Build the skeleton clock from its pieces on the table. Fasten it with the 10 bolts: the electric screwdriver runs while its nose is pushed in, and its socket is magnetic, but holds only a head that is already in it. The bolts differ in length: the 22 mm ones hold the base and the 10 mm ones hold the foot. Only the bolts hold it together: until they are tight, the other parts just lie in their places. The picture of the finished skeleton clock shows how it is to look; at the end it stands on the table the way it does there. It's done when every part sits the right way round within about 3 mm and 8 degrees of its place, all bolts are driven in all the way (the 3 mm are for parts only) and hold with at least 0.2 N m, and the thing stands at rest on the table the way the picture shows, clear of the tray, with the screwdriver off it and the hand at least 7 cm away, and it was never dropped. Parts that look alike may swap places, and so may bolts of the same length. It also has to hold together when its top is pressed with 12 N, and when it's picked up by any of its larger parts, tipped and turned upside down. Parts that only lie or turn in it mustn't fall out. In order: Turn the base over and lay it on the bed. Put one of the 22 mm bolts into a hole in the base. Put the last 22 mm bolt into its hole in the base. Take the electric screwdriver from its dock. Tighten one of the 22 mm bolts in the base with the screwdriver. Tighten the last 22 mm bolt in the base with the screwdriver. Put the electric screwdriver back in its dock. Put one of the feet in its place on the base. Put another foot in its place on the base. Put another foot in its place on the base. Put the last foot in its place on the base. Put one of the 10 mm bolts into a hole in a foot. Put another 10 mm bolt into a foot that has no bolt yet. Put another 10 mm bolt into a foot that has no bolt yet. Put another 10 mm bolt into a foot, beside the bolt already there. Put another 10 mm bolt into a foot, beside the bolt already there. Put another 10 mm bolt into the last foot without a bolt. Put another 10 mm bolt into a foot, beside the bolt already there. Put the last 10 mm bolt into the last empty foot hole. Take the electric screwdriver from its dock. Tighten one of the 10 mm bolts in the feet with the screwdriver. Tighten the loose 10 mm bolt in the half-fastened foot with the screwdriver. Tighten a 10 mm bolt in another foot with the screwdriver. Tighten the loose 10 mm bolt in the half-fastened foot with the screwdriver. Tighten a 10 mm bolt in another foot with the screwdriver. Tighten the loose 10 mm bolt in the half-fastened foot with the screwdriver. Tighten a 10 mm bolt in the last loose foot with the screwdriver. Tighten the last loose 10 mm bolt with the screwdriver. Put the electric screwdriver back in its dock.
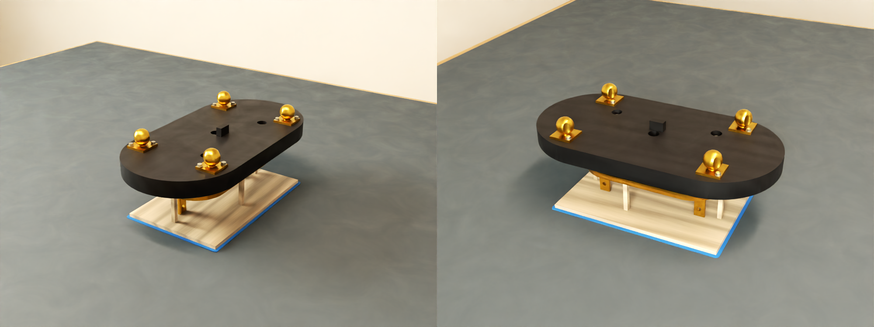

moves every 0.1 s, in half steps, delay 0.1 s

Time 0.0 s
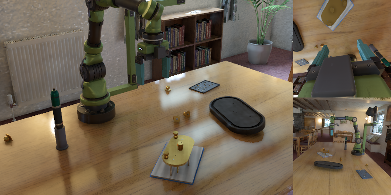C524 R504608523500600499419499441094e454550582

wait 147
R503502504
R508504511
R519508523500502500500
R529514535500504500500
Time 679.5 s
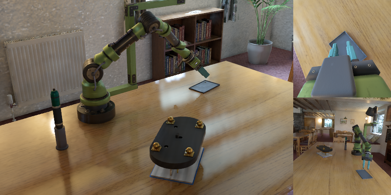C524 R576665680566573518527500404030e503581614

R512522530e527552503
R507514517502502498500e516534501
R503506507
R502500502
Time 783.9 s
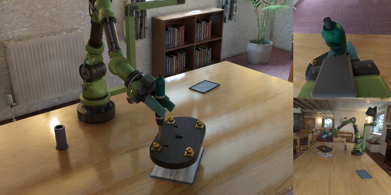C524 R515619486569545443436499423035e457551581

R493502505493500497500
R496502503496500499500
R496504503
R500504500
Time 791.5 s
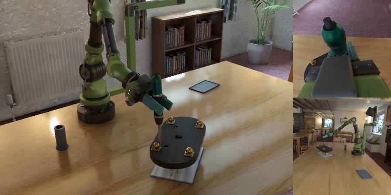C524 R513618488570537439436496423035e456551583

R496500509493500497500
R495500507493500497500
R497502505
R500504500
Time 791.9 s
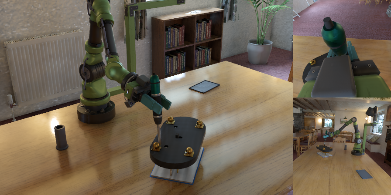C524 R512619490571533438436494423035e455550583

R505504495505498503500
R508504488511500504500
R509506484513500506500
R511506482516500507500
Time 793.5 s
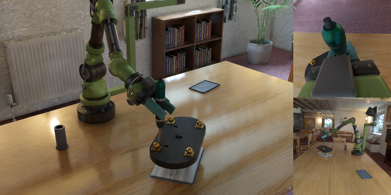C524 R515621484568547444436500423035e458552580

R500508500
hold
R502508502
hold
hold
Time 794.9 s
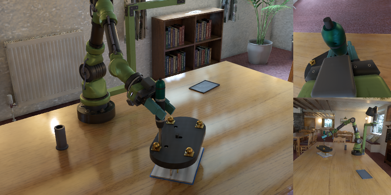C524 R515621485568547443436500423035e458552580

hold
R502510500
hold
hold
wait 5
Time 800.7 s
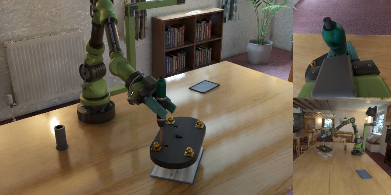C524 R516619483568546443436500423035e458552579

R500506500
R498504502
hold
R498498502
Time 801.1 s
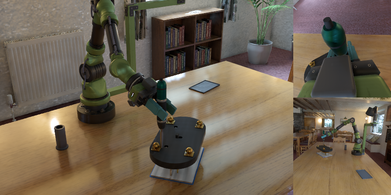C524 R516620483568546443436500423035e459552579

R498496502
R500494502
R501494504
R499492506
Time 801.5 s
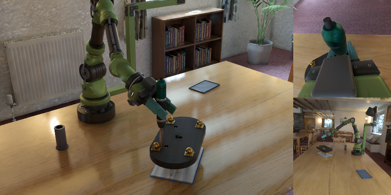C524 R516620483568546443436500423035e459552579

R497494507
R497494507
R497496505
R498498502
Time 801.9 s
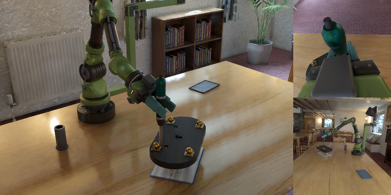C524 R515618485568546443436500423035e457551581

hold
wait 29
R498498502
R497498505498500498500
R495500507493500497500
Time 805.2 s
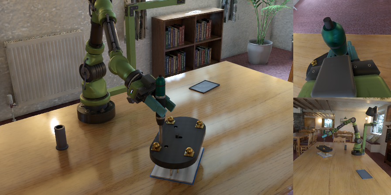C524 R515618485569546443436500423035e457551581

R494500509493500497500
R494498509493500497500
R496498509493500495500
R496498509493500495500
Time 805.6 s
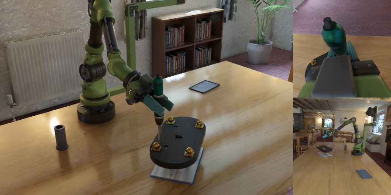C524 R514618487570541441436497423035e456551582

R494498509493500497500
R494500509493500497500
R496500509493500497500
R497502507493500497500
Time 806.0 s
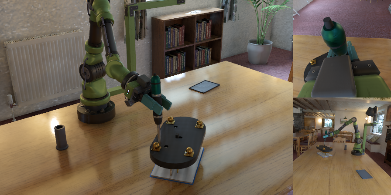C524 R513619489571536439436495423035e455550583

R498502502
R500504500502500502500
R503504495505500503500
R508506488511500504500
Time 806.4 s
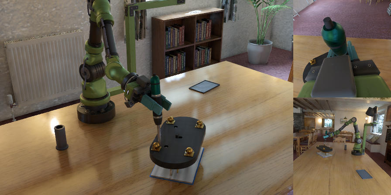C524 R513619489571535439436495423035e455550583

R511508482516500507500
R513508481516500507500
R509506484514500508500
R504506489509500504500
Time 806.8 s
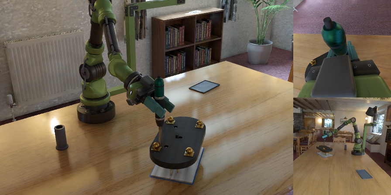C524 R515620486569544443436499423035e457551581

hold
R500506502
R500506502
hold
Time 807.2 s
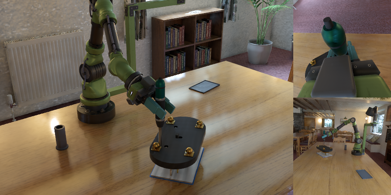C524 R515620485568546443436500423035e458552580

R502508502
hold
R502508502
R502510500
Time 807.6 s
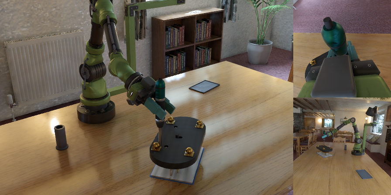C524 R515620485568547443436500423035e458552580

hold
R500508500
hold
hold
hold
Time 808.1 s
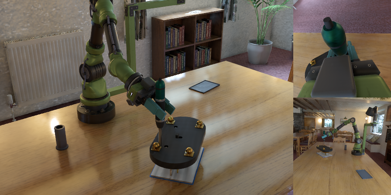C524 R515621484568547444436501423035e458552580

hold
hold
hold
hold
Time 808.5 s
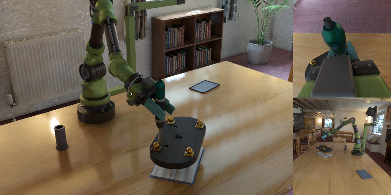C524 R515621484568547444436501423035e458552580

hold
hold
hold
R502508502
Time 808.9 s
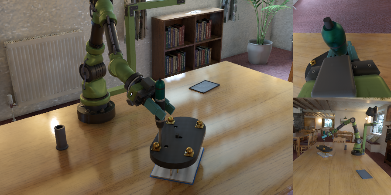C524 R515621484568547444436501423035e458552580

R502510502
hold
hold
hold
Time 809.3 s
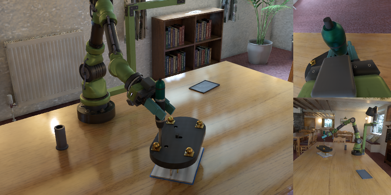C524 R515621484568547444436500423035e458552580

hold
hold
hold
hold
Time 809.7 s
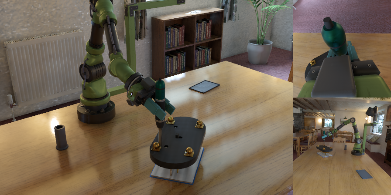C524 R515621484568547444436500423035e458552580

hold
hold
hold
hold
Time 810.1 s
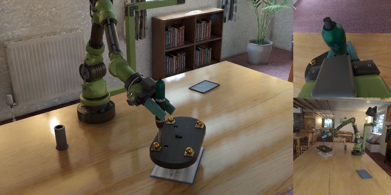C524 R515621484568547444436500423035e458552580

R500508502
R500504502
R500498502
R502492502
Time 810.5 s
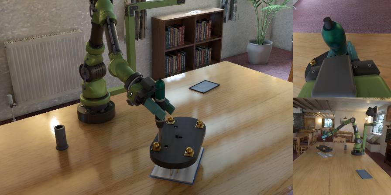C524 R515621484568547443436500423035e458552580

R502490502
R502488500
hold
hold
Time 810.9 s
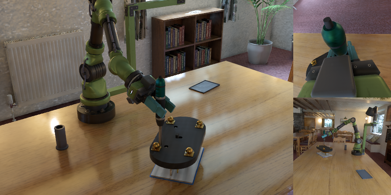C524 R515619485568547444436501423035e457551580

R500496500
hold
hold
hold
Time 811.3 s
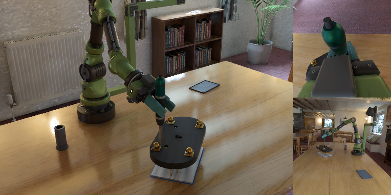C524 R515618484568547444436500423035e457551581

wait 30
R498500502
R497500505498500498500
R497498507493500497500
R496498509493500497500
R496498509493500497500
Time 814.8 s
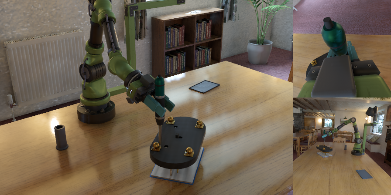C524 R515618485569544443436499423035e456551581

R494500509493500497500
R494500509493500497500
R496500509493500497500
R496498509493500495500
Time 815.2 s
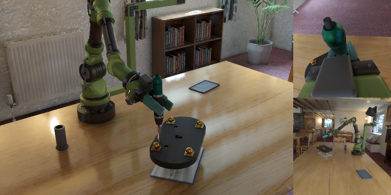C524 R513618487570540441436497423035e455551582

R496500509493500495500
R495500507493500497500
R495500507493500497500
R497500507
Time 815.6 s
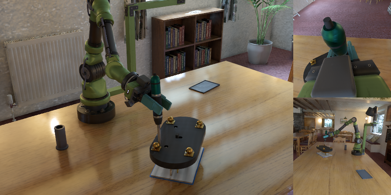C524 R513619489571535439436495423035e455550583

R499502504498500500500
R502504498502500502500
R504506491507500503500
R508506486511500506500
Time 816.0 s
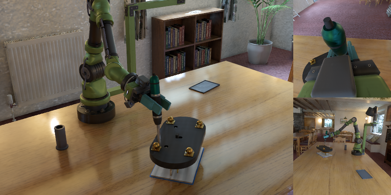C524 R512619490571533438436494423035e455550583

R511508482516500507500
R511508482516500507500
R509508484514500508500
R506506491509500504500
